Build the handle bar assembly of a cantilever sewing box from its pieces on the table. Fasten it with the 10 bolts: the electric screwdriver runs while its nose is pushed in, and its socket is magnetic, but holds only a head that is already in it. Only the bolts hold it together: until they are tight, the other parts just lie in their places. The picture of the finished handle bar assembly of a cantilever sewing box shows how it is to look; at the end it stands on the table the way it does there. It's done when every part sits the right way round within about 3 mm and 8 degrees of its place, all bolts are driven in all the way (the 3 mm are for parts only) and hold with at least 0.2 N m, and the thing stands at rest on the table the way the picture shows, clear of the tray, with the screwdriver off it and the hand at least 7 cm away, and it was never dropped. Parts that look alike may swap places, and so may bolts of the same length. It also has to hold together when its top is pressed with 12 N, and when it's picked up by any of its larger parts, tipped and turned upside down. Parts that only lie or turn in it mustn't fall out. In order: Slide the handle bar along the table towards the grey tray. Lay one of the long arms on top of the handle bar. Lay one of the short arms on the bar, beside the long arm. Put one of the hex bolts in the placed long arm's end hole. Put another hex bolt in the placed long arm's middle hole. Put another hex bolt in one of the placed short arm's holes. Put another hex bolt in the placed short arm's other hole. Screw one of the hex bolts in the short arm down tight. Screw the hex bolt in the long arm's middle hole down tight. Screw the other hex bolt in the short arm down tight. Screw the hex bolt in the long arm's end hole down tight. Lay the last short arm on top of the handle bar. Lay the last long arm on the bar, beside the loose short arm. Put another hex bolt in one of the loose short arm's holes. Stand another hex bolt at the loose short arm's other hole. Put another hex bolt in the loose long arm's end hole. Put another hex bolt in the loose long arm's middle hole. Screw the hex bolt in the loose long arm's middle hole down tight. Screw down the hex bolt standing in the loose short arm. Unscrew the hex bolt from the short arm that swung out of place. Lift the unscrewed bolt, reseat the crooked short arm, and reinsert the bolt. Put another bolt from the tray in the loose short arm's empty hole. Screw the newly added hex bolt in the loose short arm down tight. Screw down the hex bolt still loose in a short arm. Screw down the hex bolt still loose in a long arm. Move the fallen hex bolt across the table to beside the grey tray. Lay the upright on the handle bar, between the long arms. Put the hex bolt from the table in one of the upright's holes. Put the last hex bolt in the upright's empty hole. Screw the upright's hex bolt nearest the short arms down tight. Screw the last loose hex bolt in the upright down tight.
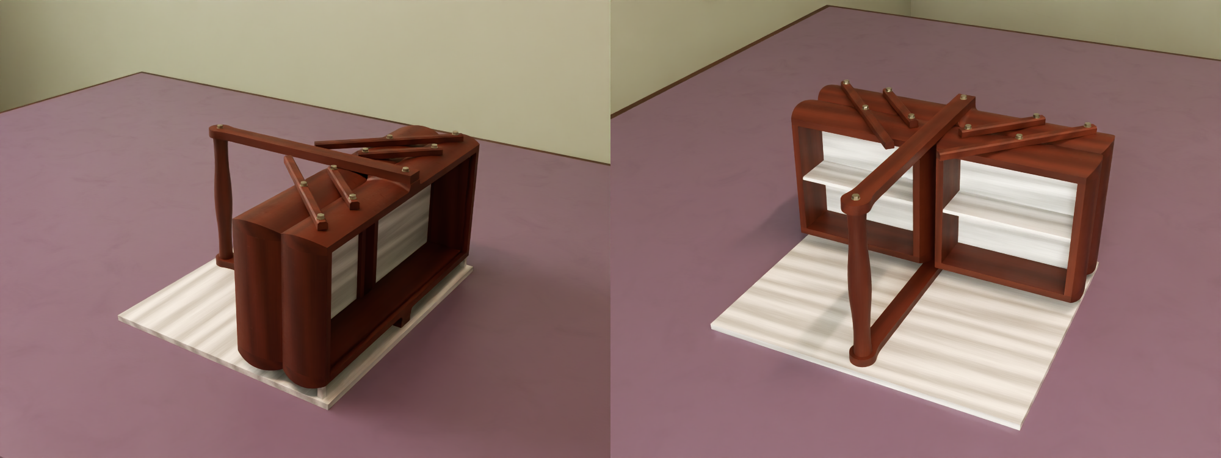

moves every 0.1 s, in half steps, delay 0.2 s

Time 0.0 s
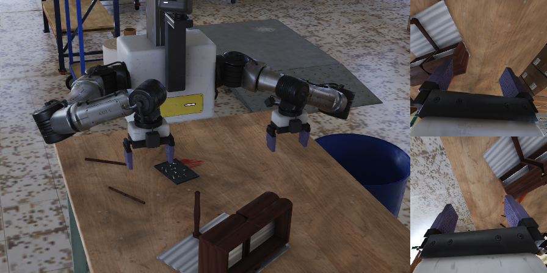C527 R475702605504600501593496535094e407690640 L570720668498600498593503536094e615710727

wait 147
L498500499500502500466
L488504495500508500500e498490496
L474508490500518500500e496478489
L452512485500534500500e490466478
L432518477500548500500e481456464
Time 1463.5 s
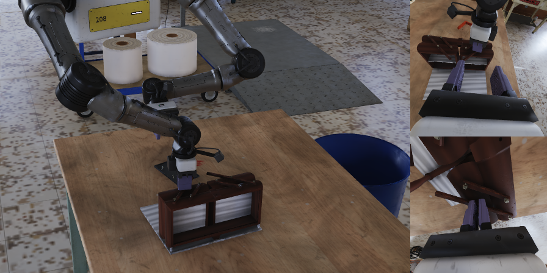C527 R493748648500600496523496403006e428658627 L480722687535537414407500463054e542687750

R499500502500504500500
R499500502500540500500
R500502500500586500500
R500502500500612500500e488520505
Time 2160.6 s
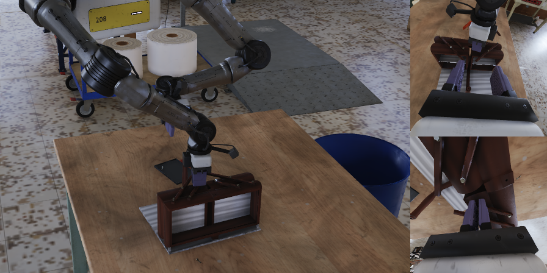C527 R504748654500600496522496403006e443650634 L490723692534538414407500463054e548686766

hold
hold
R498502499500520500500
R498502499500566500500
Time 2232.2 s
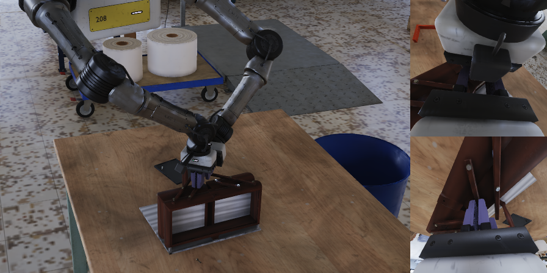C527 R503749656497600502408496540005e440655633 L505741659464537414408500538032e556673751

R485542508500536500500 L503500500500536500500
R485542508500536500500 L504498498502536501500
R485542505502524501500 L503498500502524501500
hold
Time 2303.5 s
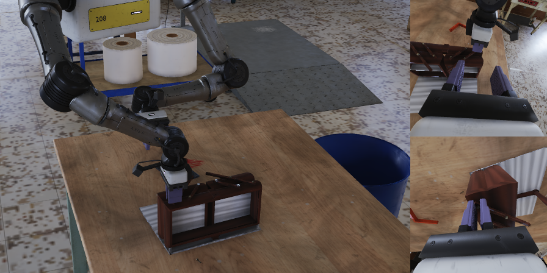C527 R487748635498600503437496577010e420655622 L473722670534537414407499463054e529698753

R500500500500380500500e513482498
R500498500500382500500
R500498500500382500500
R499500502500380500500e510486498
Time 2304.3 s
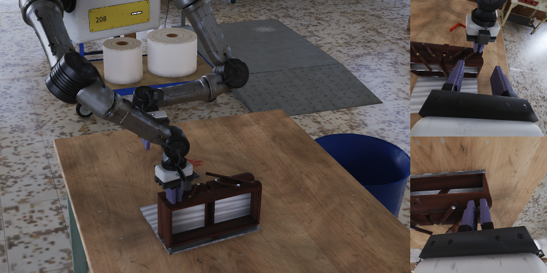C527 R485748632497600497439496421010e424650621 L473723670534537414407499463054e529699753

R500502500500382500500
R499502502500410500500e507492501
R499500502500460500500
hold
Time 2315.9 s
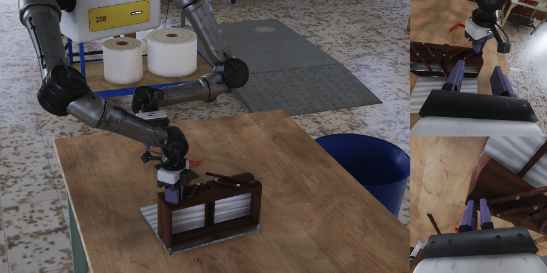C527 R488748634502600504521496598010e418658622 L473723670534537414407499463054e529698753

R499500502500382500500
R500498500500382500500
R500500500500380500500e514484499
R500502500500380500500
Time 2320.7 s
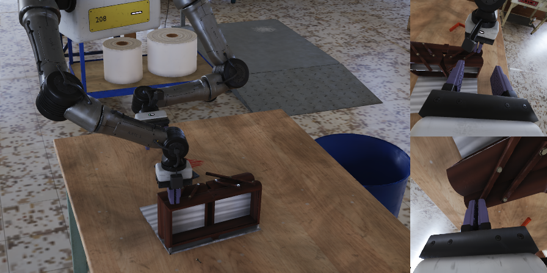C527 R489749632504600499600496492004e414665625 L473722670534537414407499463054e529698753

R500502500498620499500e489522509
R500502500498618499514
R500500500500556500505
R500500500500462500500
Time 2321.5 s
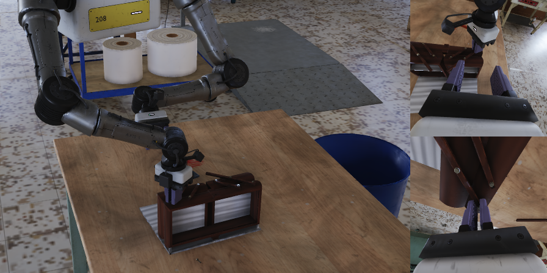C527 R488748632504600498598495479009e413666625 L473722670534537414407499463054e529698753

R500500500500380500500
R501498498500380500500
R500500500500382500500e514478493
R498502499500382500500
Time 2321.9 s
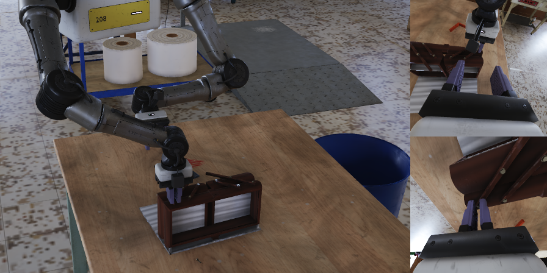C527 R489748633504600502577495563009e415662623 L473723670534537414407499463054e529698753

R498500499500382500500
R500500500500380500500e514482496
R502500501500380500500
R501500498500380500500
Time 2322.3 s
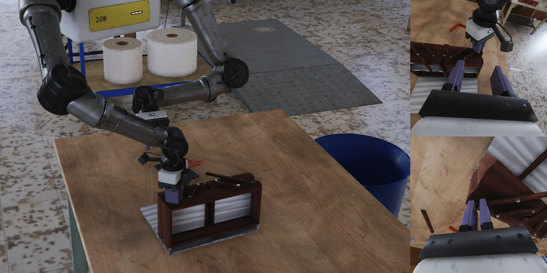C527 R488748634502600504511495599009e418657622 L473723670534537414407499463054e529698753

R500500500499382502500e514482496
R500498500500382500500
R502498501500380500500e513482498
R500500500500380500500
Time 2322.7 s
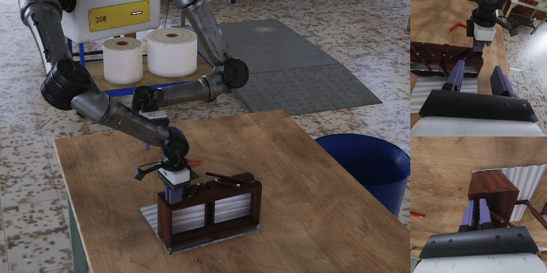C527 R487748635498600504429496570009e421654621 L473723670534537414407499463054e529699753

R500500500500382500500
R500500500500382500500e511484499
R500500500500380500500
R498500499500380500500
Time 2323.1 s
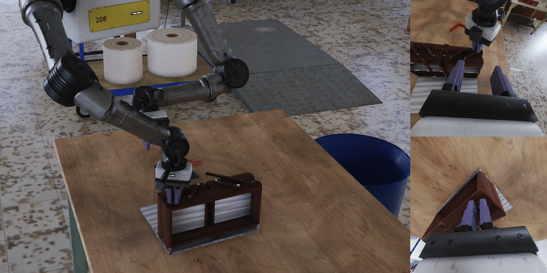C527 R485748634496600501401496489009e423651621 L473723670534537414407499463054e529699753

R497500500500382500500e510488501
R499502502500382500491
R503502500500380500500
R502502501500382500500e510490501
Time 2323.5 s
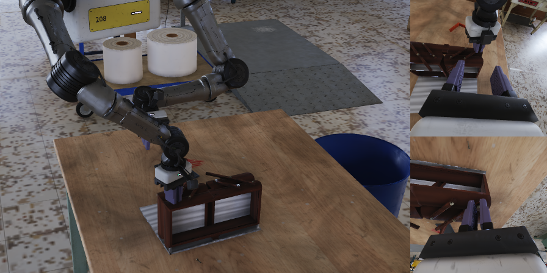C527 R485748632497600497457496410008e425648622 L473722670534537414407499463054e529698753

R500500500500412500500
R500500500500460500500
hold
hold
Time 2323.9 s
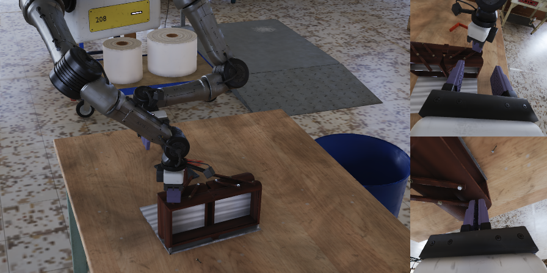C527 R486748631499600496506496400004e427647622 L473723670534537414407499463054e529698753

hold
hold
hold
hold
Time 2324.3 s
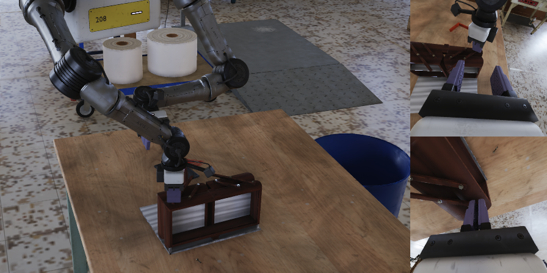C527 R486748631500600496506496400004e427647622 L473723670534537414407499463054e529698753

hold
hold
hold
R500500500500518500500
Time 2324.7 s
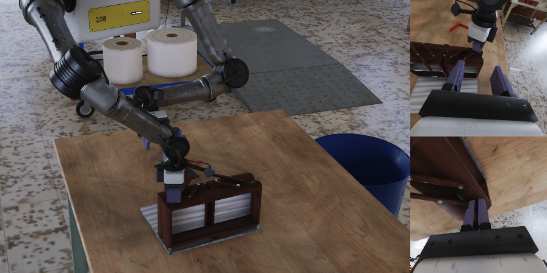C527 R486748631499600496506496400004e427647622 L473723670534537414407499463054e529698753

R500502500500564500500
R500502500500602500500e494508500
R500502500500618500500
R500502500500620500500
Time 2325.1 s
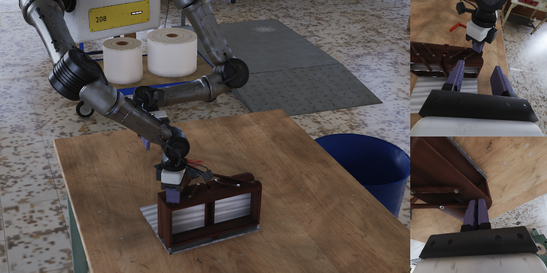C527 R485748632497600497454496411004e426648622 L473723670534537414407499463054e529698753

R500502500500620500500e492510501
R500502500500618500500
R502502501500618500500
R500502500500620500500e492512501
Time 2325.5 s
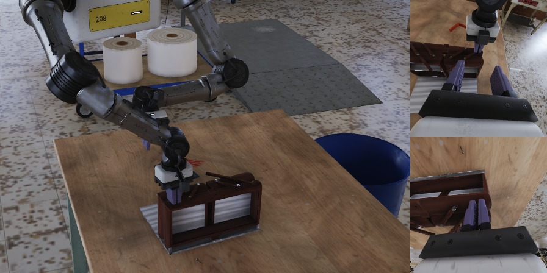C527 R485748633496600500405496470004e424650622 L473723670534537414407499463054e529698753

R500502500500620500500
R500502500500620500500
R500502500500618500500e490514502
R500502500500618500500
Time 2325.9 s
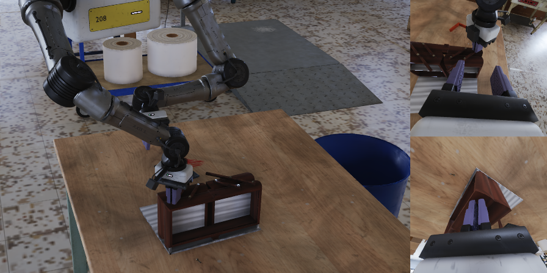C527 R486749635498600503424496565004e421653622 L473723670534537414407499463054e529698753

R500502500500620500500
R500502500500620500500e487516502
R500500500501620498500
R500500500501620498500
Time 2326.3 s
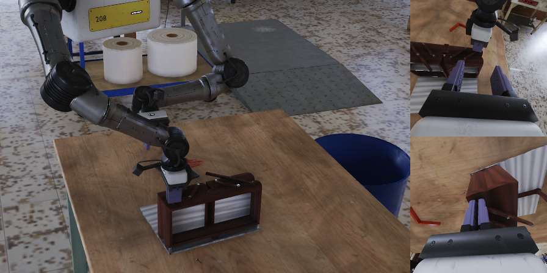C527 R488749635500600504492496600004e419657622 L473723670534537414407499463054e529698753

R500500500500620500500e489516504
R500500500500620500500
R501500498500618500500
R500500500500618500500e489520506
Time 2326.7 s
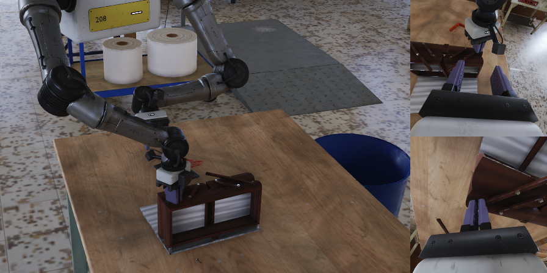C527 R489748633504600502580496560005e416661623 L473723670534537414407499463054e529699753

R500500500500620500500
R500502500500620500500
R500502500498620499500e489520509
R502502501500620500500
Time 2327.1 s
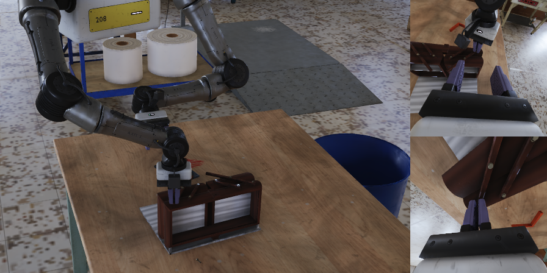C527 R488748632504600499599496486005e414666625 L473723670534537414407499463054e529699753

R502502501500620500500
R502502501500582500514
R500500500500490500505e501494496
R500500500500414500500
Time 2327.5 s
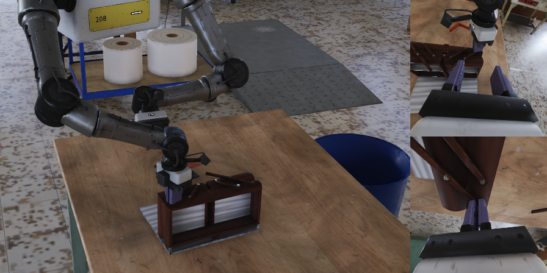C527 R487749631502600496561496421006e411670627 L473723670534537414407499463054e529698753

R500498500501384498500e512472486
R502496501501380498500
R501496498500380500500
R500500500500380500500e514476491
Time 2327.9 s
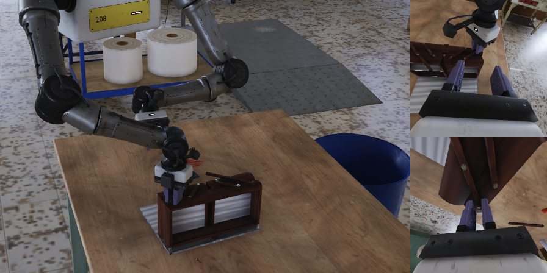C527 R488748632504600499598495482009e414665625 L473722670534537414407499463054e529698753

R500500500500382500500
R500498500500382500500
R500500500500380500500e514478493
R500500500500380500500
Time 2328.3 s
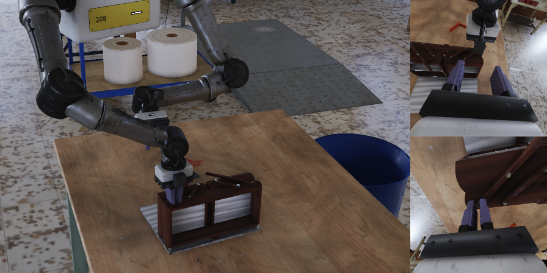C527 R489748634504600503567495574009e416661623 L473723670534537414407499463054e529698753

R500498500500380500500
R500500503500382500500e514482496
R500500500500382500500
R501498498500380500500
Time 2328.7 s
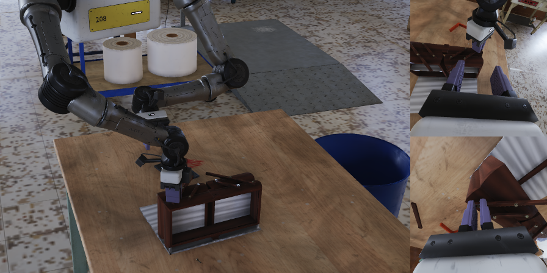C527 R488748635501600504495496600009e419656622 L473723670534537414407499463054e529698753

R498500499500380500500e513484498
R499502502499380502500
R500500500500382500500
R500500500500380500500e511486499
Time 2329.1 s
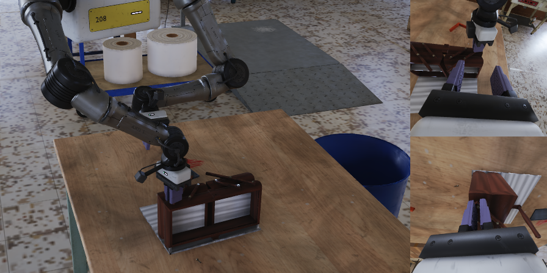C527 R486748635497600503419496559009e421653621 L473723670534537414407499463054e529698753

R498500499500380500500
R503498500500382500500
R500500500500382500500e513486501
R500502500500380500500
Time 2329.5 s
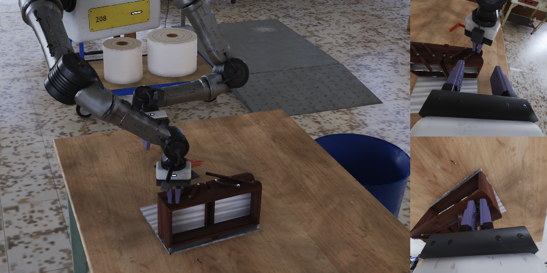C527 R485748633496600499407496463009e423650621 L473723670534537414407499463054e529698753

R500502500500380500500
R500504500500380500490e510492501
R500502500500382500500
R502500501500400500500
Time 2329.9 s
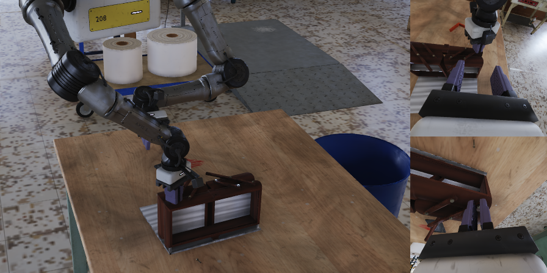C527 R486749632498600496471496404009e426648622 L473723670534537414407499463054e529698753

R502498501500444500500
hold
hold
hold
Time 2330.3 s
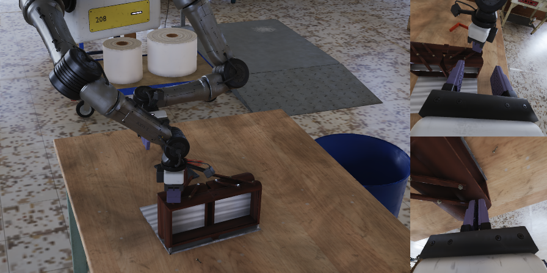C527 R486749631499600496507496400005e426647622 L473723670534537414407499463054e529699753

hold
hold
hold
hold
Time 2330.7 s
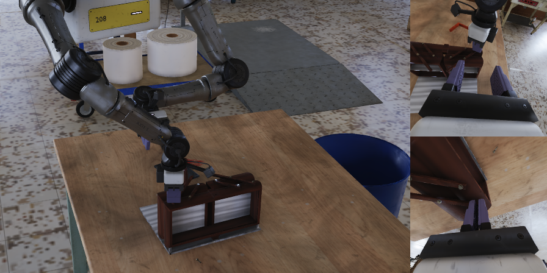C527 R486749631499600496506496400005e426647622 L473723670534537414407499463054e529699753

hold
hold
hold
hold
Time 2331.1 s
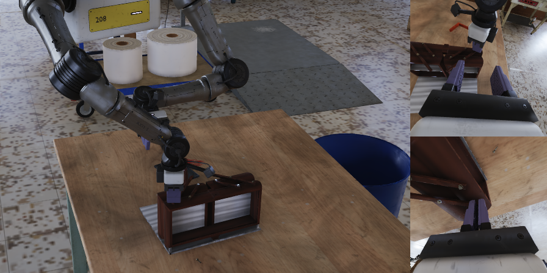C527 R486749631499600496506496400004e426647622 L473723670534537414407499463054e529699753

hold
hold
hold
hold
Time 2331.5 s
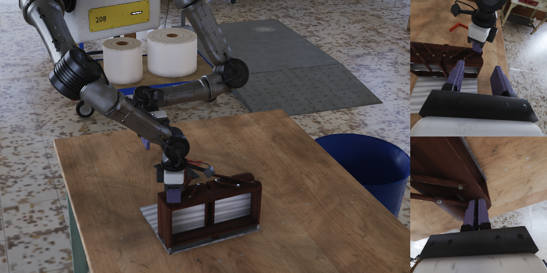C527 R486749631499600496506496400004e426647622 L473723670534537414407499463054e529699753

hold
R502500501 L500504494500496500500
R499502502 L498518472501484498500
R499506502 L495530448501474498500
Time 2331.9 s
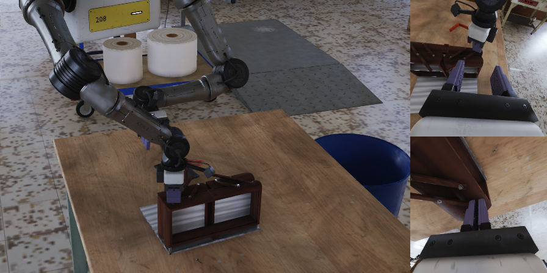C527 R486749631499600496506496400004e426647622 L473723670535537414408499462054e528699753

R496510502 L495536439500468500500
R495514503 L496538444500468500500
R493520502 L497532452500472500500
R492524503e502510504 L495522463500478500500e449502461
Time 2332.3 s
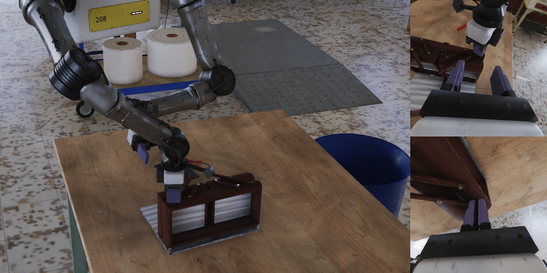C527 R486749631500600496506496400004e426648622 L472730657553537424418500443054e513703743

R489528504500504500500 L496514478500486500500
R488530505500514500500 L498508487500492500500
R488532505500548500500 L497504497
R488532505502578501500
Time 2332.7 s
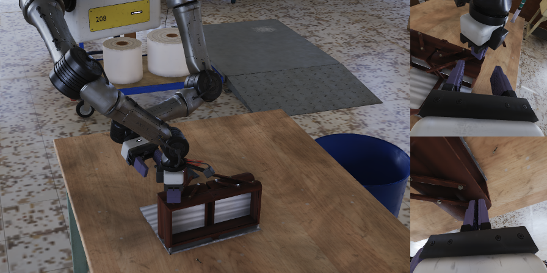C527 R486749631500600496502496400004e426647622 L472734651562537431426499433054e505703737

R488532505502586501500e496526507
R488532505500582503500 L499500504
R488532505500570503500
R488532505500554503500
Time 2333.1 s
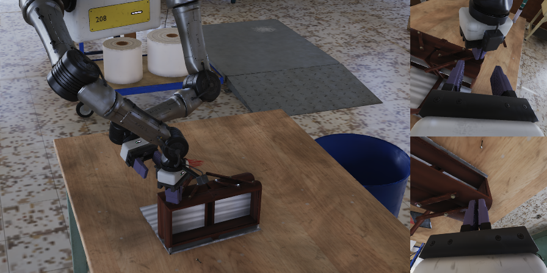C527 R485749632498600497447496415005e425649621 L472734650562537431426499433054e505703737

R488530505502536501500
R488530505502522501500
R488530505500512503500
hold
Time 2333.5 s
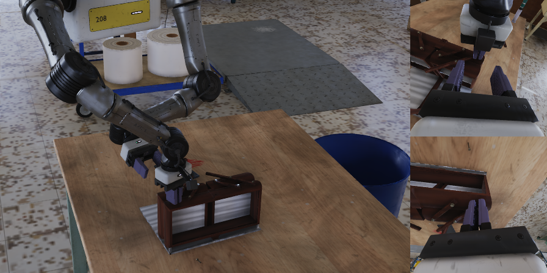C527 R485749632498600498426497433005e424650621 L472734651562537431426499433054e505703737

hold
hold
hold
R486532507 L501504498
